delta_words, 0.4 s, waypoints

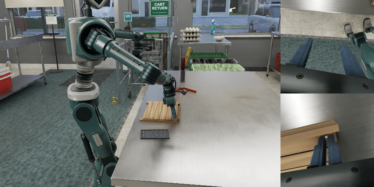R 181 590 1361, 19 98 -7, -17 -4 -98, 6. L -15 401 1858, 0 100 0, -31 -1 -95, 56. Base. Camera 631, -1 32 95, 100 2 0

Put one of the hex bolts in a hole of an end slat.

R right 5 down 3 near 1 tipaway 0 close 6 L right 1 tipaway 0 B500500500
